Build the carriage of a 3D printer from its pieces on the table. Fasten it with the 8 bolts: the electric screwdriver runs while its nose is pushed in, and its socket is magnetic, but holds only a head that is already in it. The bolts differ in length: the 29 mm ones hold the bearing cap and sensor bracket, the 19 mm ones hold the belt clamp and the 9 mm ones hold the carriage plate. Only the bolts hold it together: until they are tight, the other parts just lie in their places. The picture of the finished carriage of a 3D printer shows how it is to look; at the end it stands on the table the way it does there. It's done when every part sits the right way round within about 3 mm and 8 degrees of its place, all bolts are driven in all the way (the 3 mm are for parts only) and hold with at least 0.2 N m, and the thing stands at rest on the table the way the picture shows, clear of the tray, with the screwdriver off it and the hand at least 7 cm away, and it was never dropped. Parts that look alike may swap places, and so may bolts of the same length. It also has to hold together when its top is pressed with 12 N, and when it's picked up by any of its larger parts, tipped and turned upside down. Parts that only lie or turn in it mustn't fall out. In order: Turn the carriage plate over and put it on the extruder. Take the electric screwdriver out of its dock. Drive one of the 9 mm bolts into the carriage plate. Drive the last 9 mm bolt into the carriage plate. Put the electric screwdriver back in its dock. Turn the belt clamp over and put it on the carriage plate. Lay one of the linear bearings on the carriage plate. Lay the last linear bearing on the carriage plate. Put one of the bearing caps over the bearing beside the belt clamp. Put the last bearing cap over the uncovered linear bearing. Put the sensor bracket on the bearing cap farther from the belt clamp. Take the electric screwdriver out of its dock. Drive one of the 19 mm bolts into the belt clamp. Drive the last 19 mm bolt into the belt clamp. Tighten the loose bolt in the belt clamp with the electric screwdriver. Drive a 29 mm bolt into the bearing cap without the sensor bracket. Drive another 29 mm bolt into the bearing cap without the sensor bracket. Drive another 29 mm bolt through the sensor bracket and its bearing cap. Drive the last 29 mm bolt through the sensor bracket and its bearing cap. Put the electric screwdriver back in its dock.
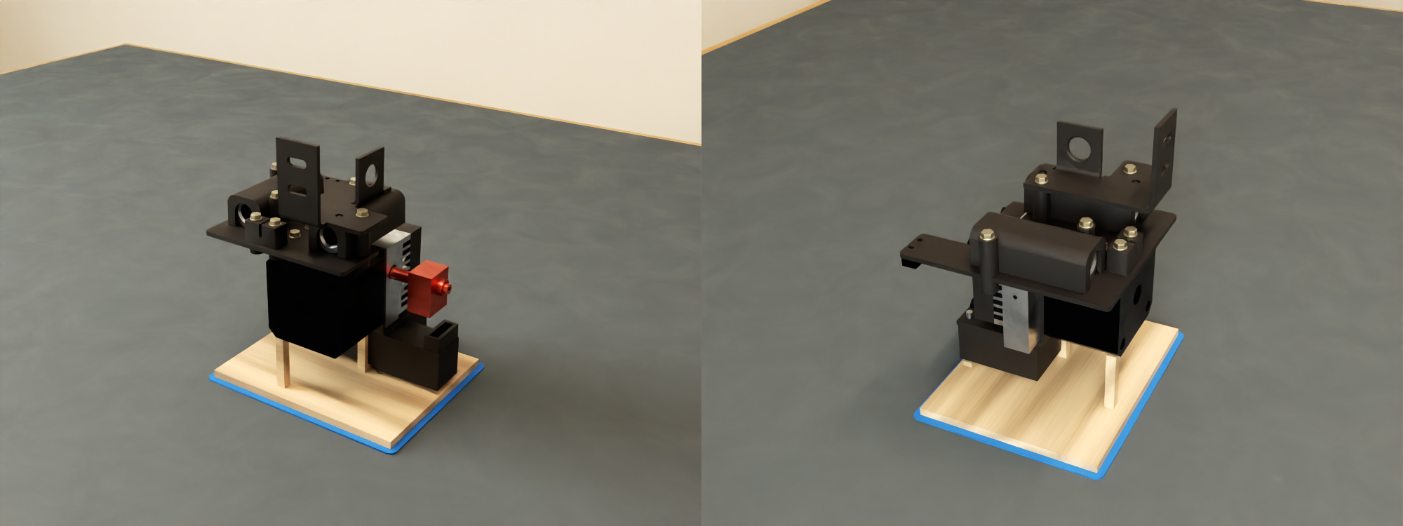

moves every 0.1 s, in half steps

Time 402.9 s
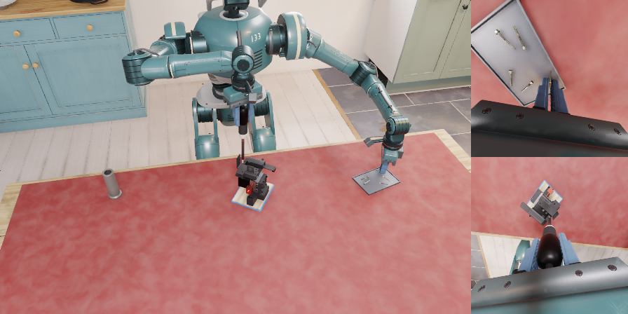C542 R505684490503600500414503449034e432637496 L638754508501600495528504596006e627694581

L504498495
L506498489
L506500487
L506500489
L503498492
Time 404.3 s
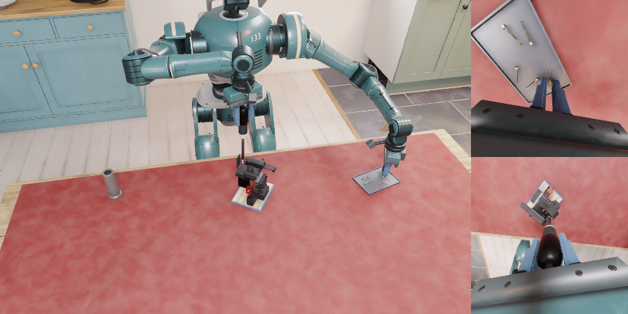C542 R505684490503600500414503449034e432637496 L639754505501600495528504596011e626695578

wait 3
L500496500
L499486502500498500500
L495480502500490500503
L484482503501476503500
L478484503501468503495
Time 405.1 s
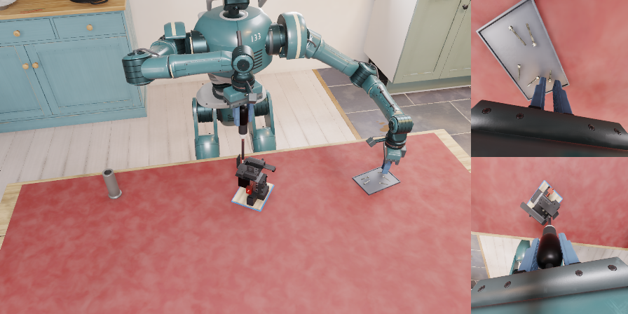C542 R505684490503600500414503449034e432637496 L638750505501600495520504598014e626694579

L479486506501468503500
L485490506501476503500
L493494502499488502500
hold
hold
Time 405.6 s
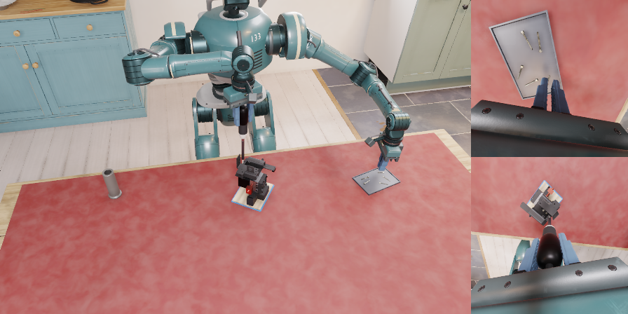C542 R505684490503600500414503449034e432637496 L634748506500600496502504600009e626694580

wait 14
L500502500
L498506499500504500500
L498510499500508500500
L501512498501508498500
L501512498501506498500
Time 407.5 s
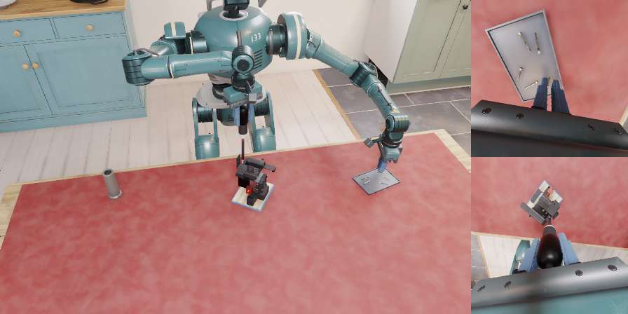C542 R505684490503600500414503449034e432637496 L634750506500600496506504600009e626695579

L498512499500504500500
L500510500
L500510500
L500508500
L500506500
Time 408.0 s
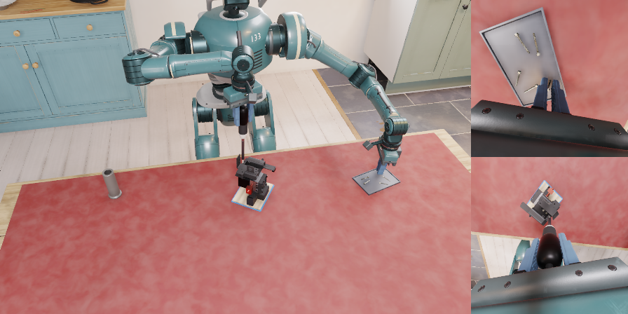C542 R505684490503600500414503449034e432637496 L634753505500600496508504600009e625696579

L500506500
L500506500
hold
L502504501
L500504500
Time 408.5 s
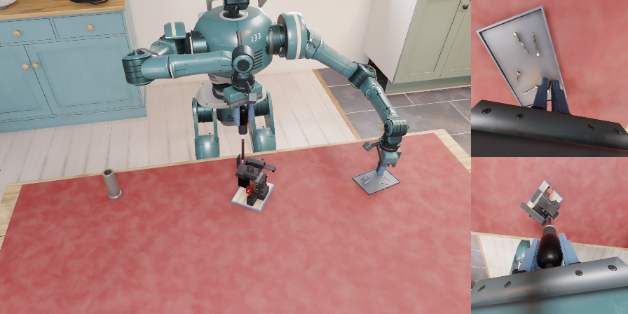C542 R505684490503600500414503449034e432637496 L634754505500600496508504600009e625696579

L500506500
hold
L500500500
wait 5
L500500500500500500497
hold
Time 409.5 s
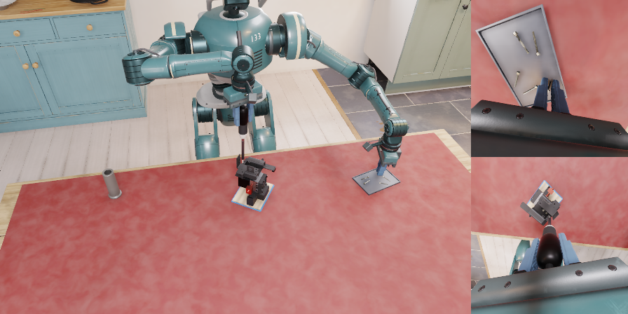C542 R505684490503600500414503449034e432637496 L634754505500600496508504600004e625696579

L499500502500500500503
hold
hold
L500500500500500500497
hold
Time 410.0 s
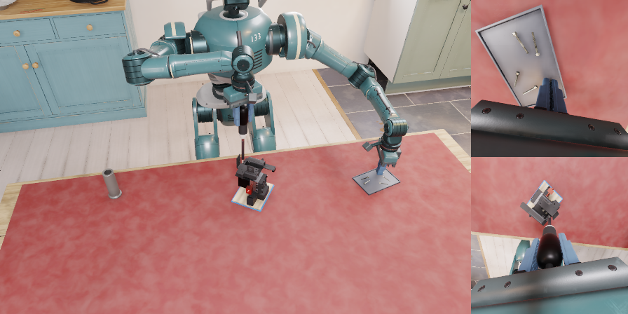C542 R505684490503600500414503449034e432637496 L634754506500600496508504600003e625696579

hold
L500500500500500500509
hold
hold
hold
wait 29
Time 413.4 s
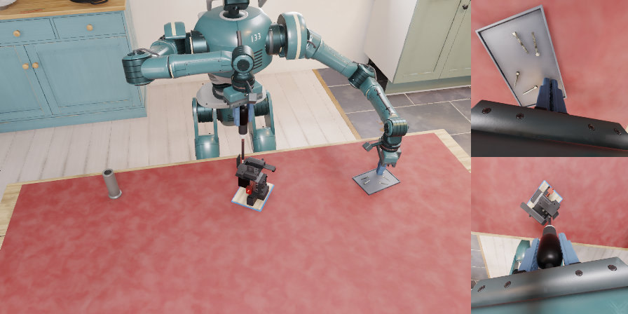C542 R505684490503600500414503449034e432637496 L634754505500600496508504600003e625696579

R500502500
R502504501
R502504501
R502502501
R500504500
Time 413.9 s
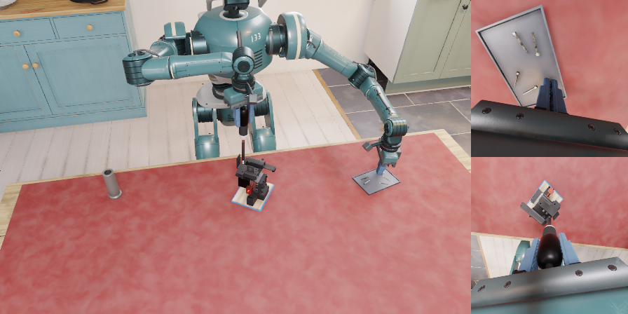C542 R505685490503600500414503449034e433638496 L634754505500600496508504600003e625696579

hold
R500502500
R500502500
R500504500
R500506500
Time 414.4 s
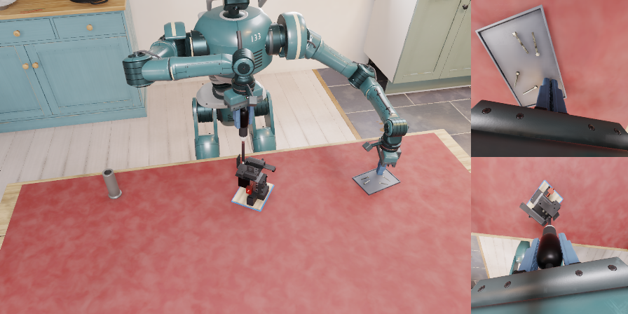C542 R505687490503600500414503449034e433638495 L634754506500600496508504600003e625696579

R500506500
R500504500
R500504500
R500504500
R500504500
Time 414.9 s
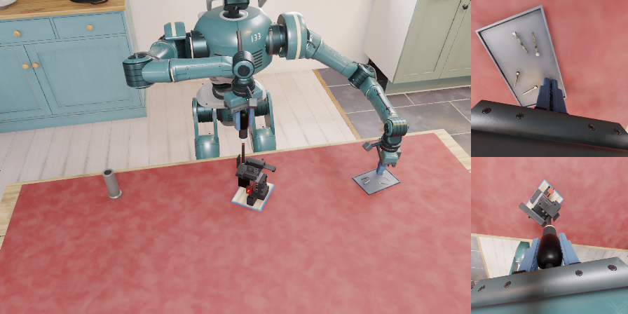C542 R505688490503600500414503449034e433639495 L634754506500600496508504600003e625696579

R500504500
R500498500
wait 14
R500500500
hold
R499500502
hold
R499500504
hold
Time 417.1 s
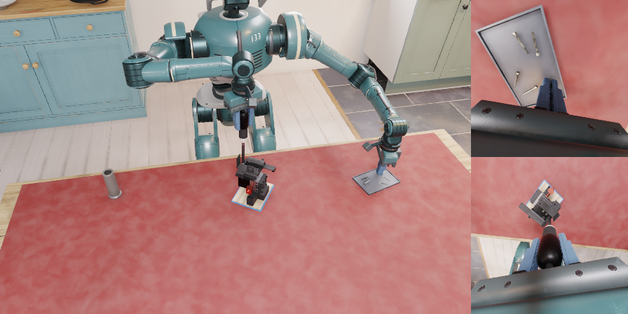C542 R505688490503600500414503449034e432639495 L634754506500600496508504600003e625696579

hold
R500500500
R501500498
hold
hold
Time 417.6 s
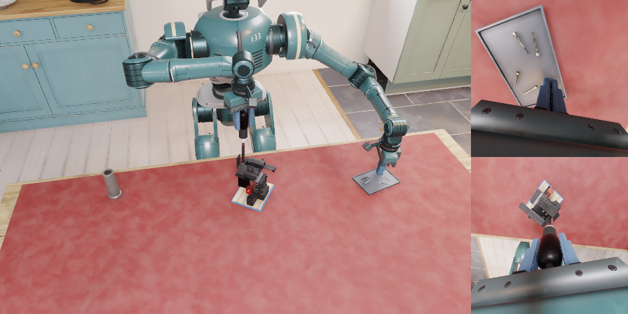C542 R505688490503600500414503449034e432639495 L634754506500600496508504600003e625696579

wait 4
R500502500
R500504500
R500506500
R500510500
hold
hold
hold
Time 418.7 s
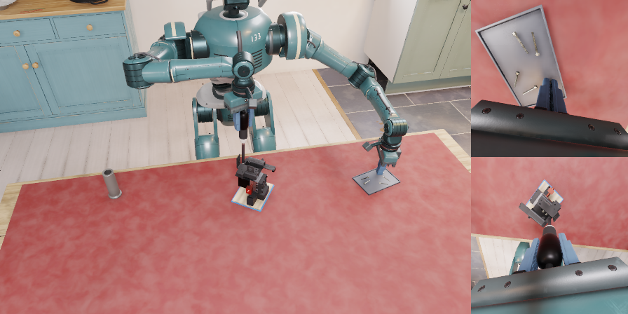C542 R505689490503600500414502449034e432640495 L634754506500600496508504600003e625696579

hold
hold
hold
hold
hold
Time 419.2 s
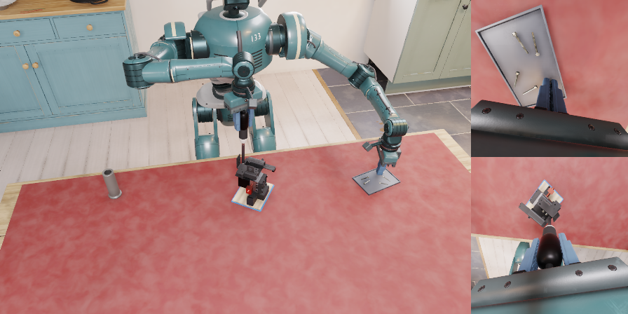C542 R505689490503600500414502449034e432640495 L634754506500600496508504600003e625696579

hold
hold
hold
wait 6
R500506500
R500508500
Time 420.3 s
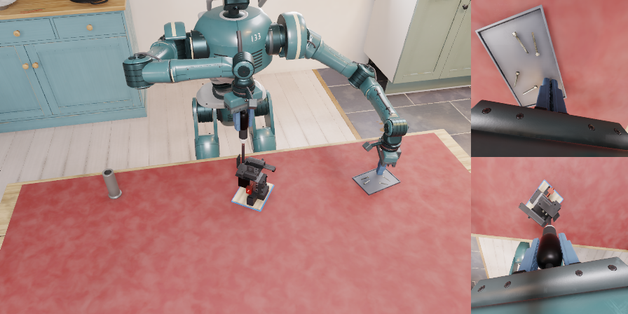C542 R505689490503600500414502449034e433640495 L634754506500600496508504600003e625696579

R500510500
hold
hold
hold
hold
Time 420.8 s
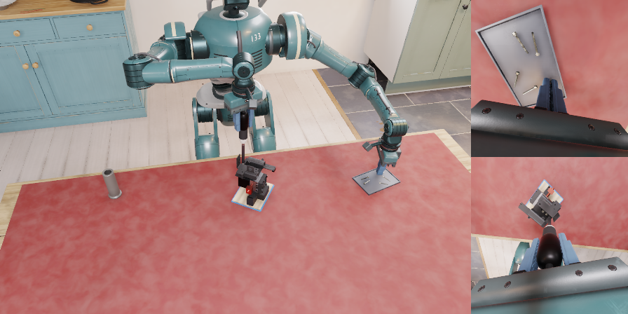C542 R505690490503600500414502449034e433640495 L634754506500600496508504600003e625696579

hold
hold
hold
hold
hold
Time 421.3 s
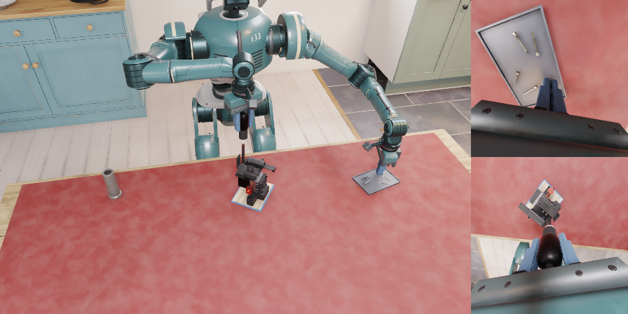C542 R505690490503600500414502449034e433640495 L634754506500600496508504600003e625696579

hold
hold
hold
hold
hold
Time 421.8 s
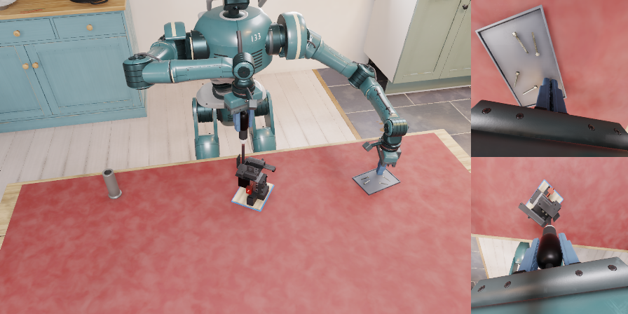C542 R505690490503600500414502449034e433640495 L634754506500600496508504600003e625696579

hold
hold
hold
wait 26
L500498500
L500484500
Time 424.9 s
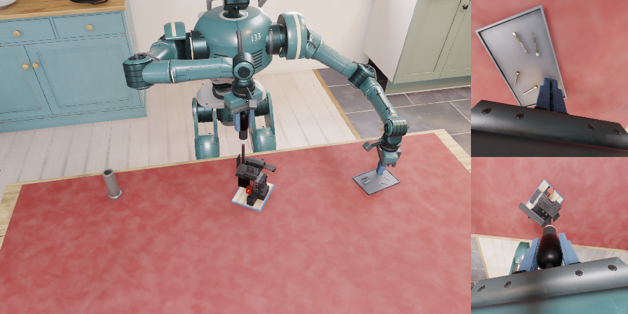C542 R505690490503600500414502449034e433640495 L634754506500600496508504600003e625696579

L497464501
L485448501499484510500
L470444500496466524500
L458454500495452532500
L449464502497442539500
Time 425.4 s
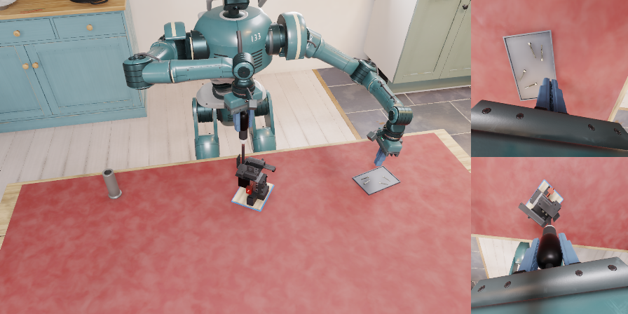C542 R505690490503600500414502449034e433640495 L629741505487599492485506599003e627693582

L444474502502440543500
L445478500506438544500
L445480500512440546500
L444482502518442546500
L444484502522444546500
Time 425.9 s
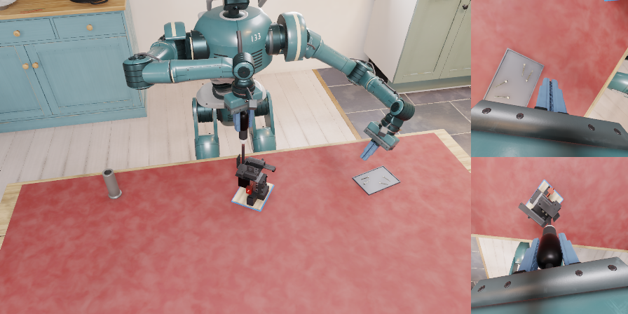C542 R505690490503600500414502449034e433640495 L616735505455588483436482575003e625698587

L444484502524444546500
L447486501527446545500
L447488501531448546500
L446488503535452546500
L448488503537454546500
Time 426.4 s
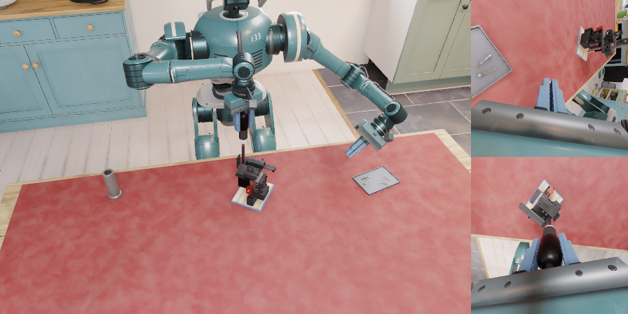C542 R505690490503600500414502449034e433640495 L604732505432569475427437527003e620705593

L449488502539454547500
L447490501541454548500
L447490501543458547500
L447492501545460547500
L449494502547462548500
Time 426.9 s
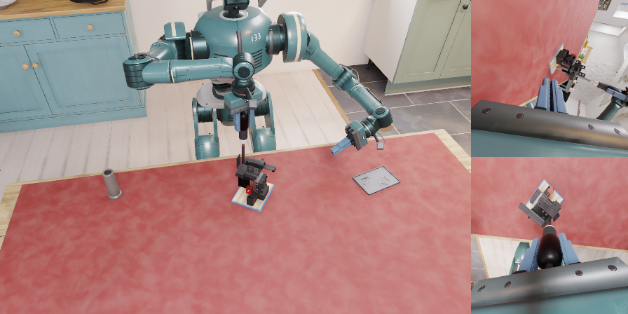C542 R505690490503600500414502449034e433640495 L591731506418546467462412472003e614711600

L449496502547464548500
L448496503547466548500
L448496503549468548500
L448498503549470548500
L446502503549470548500
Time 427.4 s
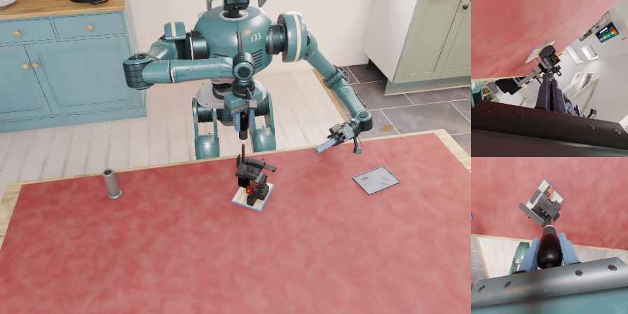C542 R505690490503600500414502449034e433640495 L577732508414525456515430430003e607715608

L444504502551472549500
L444506502551474549500
L440512503551474549500
L435518503551476549500
L444522504540482539500e478506522
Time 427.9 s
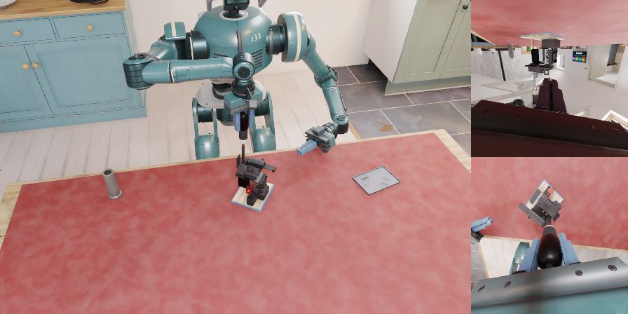C542 R505690490503600500414502449034e433640495 L560735510418510443555485418003e599718617

L456526504526488524500
L473520504513494513500
L489508501
hold
hold
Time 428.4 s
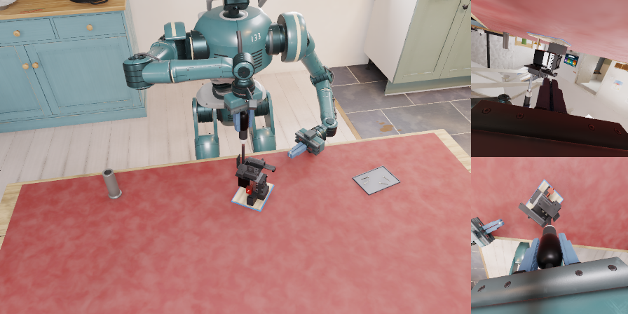C542 R505690490503600500414502449034e433640495 L553739511421507440561501420003e596719618

hold
hold
R500500500
R500480500
R500458500
R500438500
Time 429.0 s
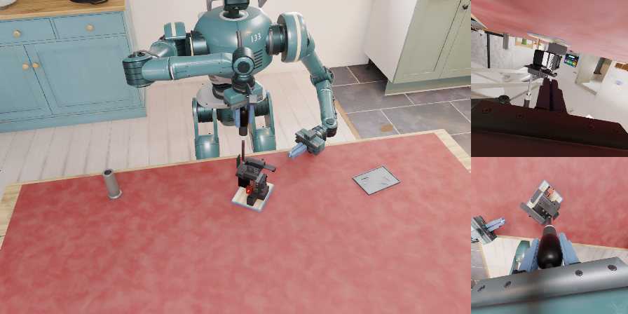C542 R505684490503600500414503449034e433638495 L553739511421507440560501420003e596719618

R501434503
R502436501
R511438504
R535446514
R563458526e565466507
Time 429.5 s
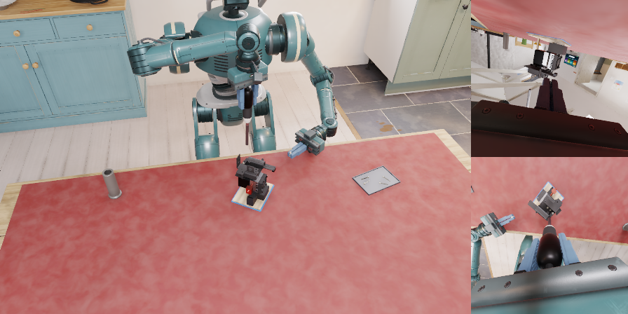C542 R510668492503600501414503449034e438630497 L553739511421507440560501420003e596719618

R585478535
R594498541
R594514541
R592524540
R589536537
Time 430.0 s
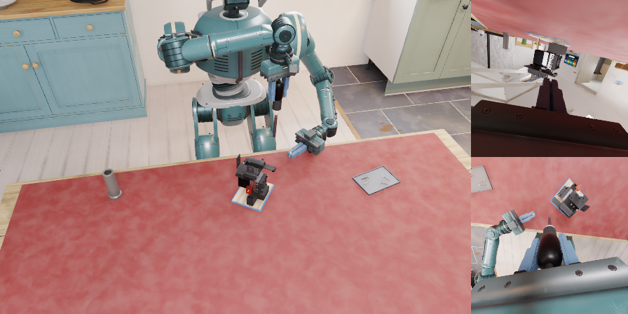C542 R535670503502600501414502449034e461627500 L553739511421507440560501420003e596719618

R581546534
R568558530e561520514
R552562522
R530556512
R509542503
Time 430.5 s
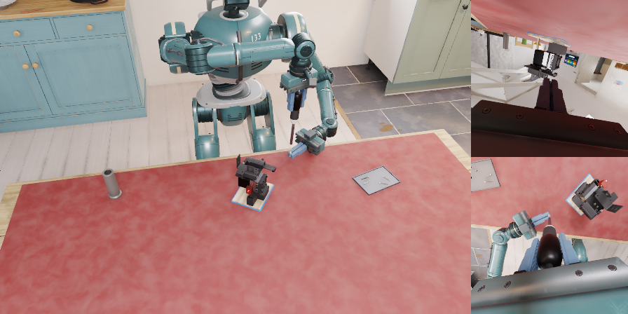C542 R549685509503600500414502449034e476633503 L553739511421507440560501420003e596719618

R500522500
hold
hold
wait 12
R500500500
R500512500
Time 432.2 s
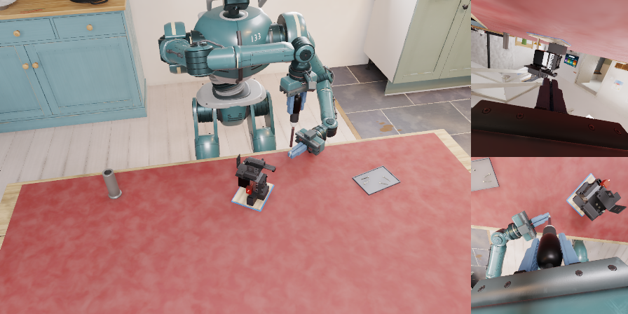C542 R549687509503600500414503449034e476635502 L553739511421507440560501420003e596719618

R500524500
R500526500
R500522500
R499516502 L500498500
R499510502
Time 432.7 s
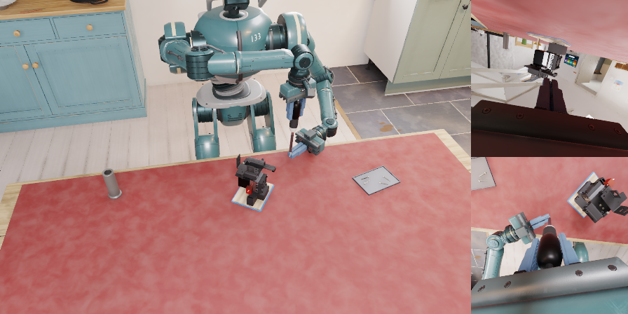C542 R549694509503600500414503449034e476638501 L553739511421507440560501420003e596719618

R500506500
R500508500
R500508500
R500508500 L500498500499500502500
L498496499493500508500
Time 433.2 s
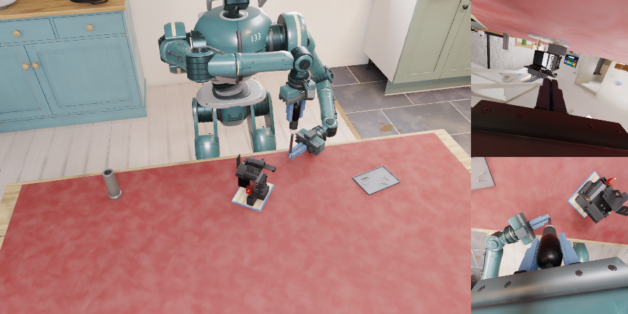C542 R549695509503600500414503449034e476639501 L553739511421508440561501420003e596719618

L498494499487500514500
R500506500 L498494499490500511500
R500508500
R500510500
hold
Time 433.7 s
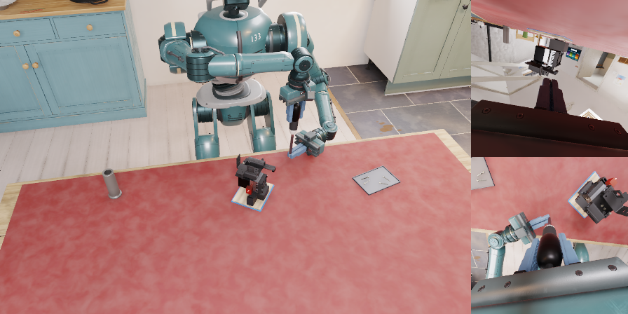C542 R549696509503600500414502449034e477639501 L553739511420499440560501420003e592722618

hold
R498506499
hold
hold
R500500500
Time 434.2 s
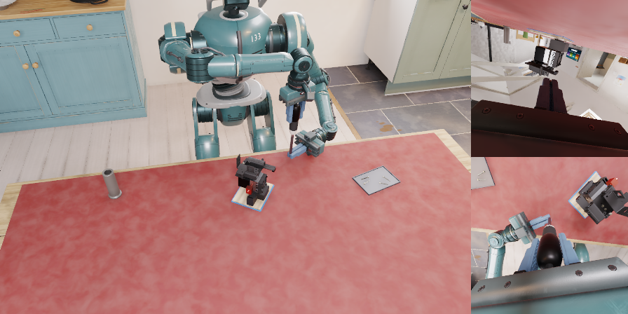C542 R549696509503600501414503449034e476639501 L553740511420500440560501420003e592722618

R499494502 L502498501499498502509
L500496500
L500498500
hold
hold
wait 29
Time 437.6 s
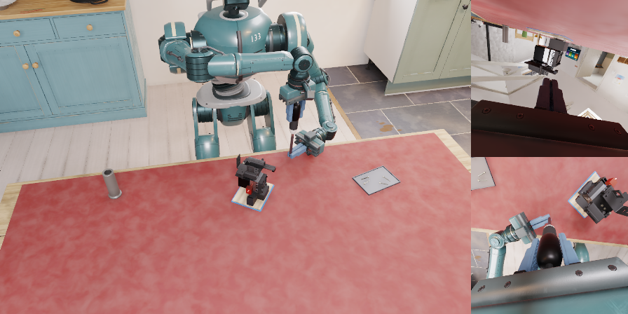C542 R549695509503600500414503449034e476639501 L553739511421499439561501421003e591722618

L500498500497500501500
hold
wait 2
R500498500
R500496500
L500500500500500500515
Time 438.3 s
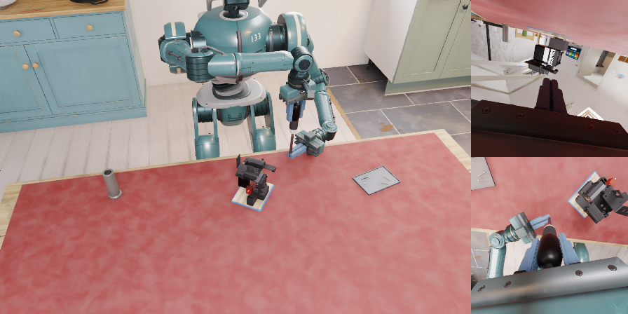C542 R549695509503600500414503449034e476639501 L553739511421498439561500421003e591722618

L500502500502500501508
hold
R500496500
hold
hold
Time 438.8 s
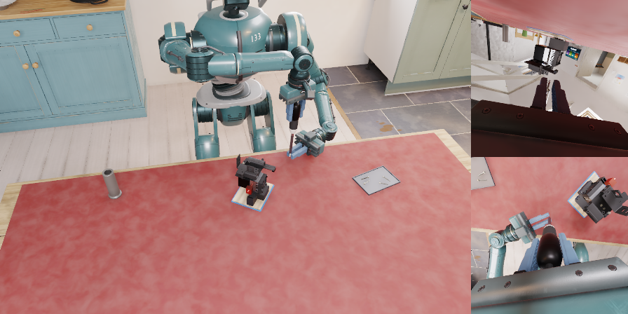C542 R549695509503600500414503449034e476638501 L553739511421498439561501421011e591722618

R500490500 L506500506
R500476500 L521500520501500498500
R492456499 L541498529499502496500
R477440494 L559498533499506489500
R460430486 L574500525498516476500
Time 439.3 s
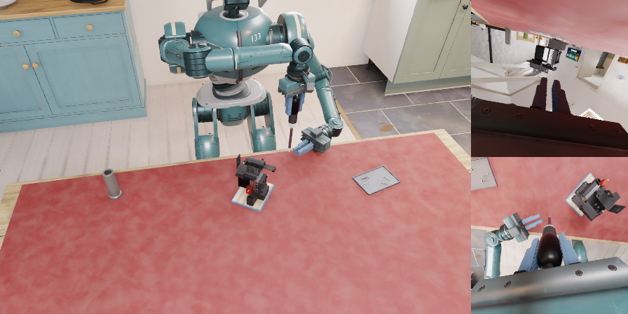C542 R547686508503600500414503449034e474634501 L561739516420502441559499419011e595718622

R447432482 L583500511496526463500
R438436477 L594498498495534452500
R433444475 L596498491495540446500
R429450474e432476494 L596500484497542442500
R425456472 L595502482495540441500
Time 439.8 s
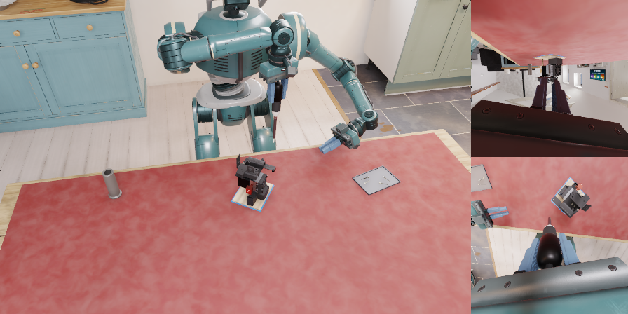C542 R530670502503600500414503449034e458628499 L586738515413538467525476406011e617705608

R423460472 L598502479495540441503
R421470471502500501500 L596504478495542441500
R425484472 L599502475495542439500
R433504475 L598504472495540439500
R447522482 L599506470495540439497
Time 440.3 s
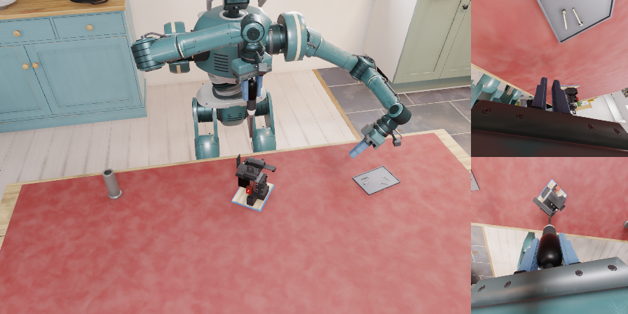C542 R510665495503600501414503449034e439628498 L613736507439579494472472408011e628692588

R472536490e471516499 L598508468495542439500
R492540497 L596512465495542441497
R500540500 L597520463493542440500
R500542500 L588530465493538445500
R500542500 L567542470497530454500
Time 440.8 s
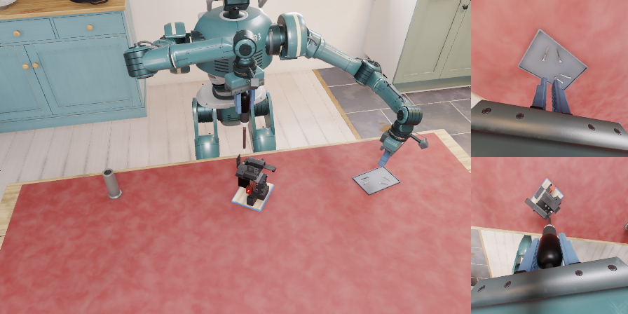C542 R506676493503600501414503449034e434633497 L638739498489599504431495428011e628690573

R502538501 L541548480498520470497
R502534501 L517548489496510486500
R500526500 L503536497
L498516499498500499504
hold
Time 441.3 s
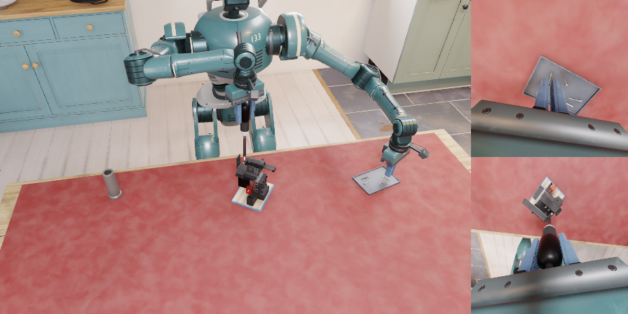C542 R506684493503600501414503449034e434637496 L643748495503600503425504435009e626692571

L498502499
hold
hold
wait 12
L500502500
L500506500500502500500
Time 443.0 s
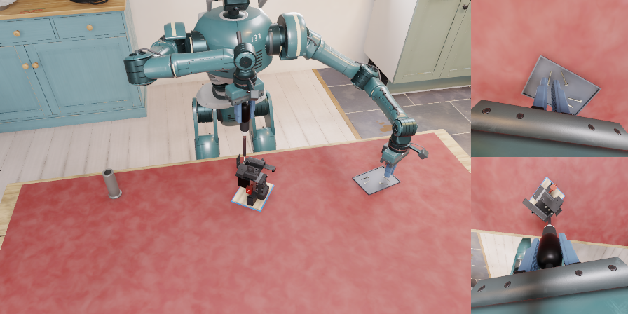C542 R506684493503600501414503449034e434637496 L643748495503600503425504434009e626693571

L498510499
L500512500500502500500
L500512500500502500500
L500510500500502500500
L500510500
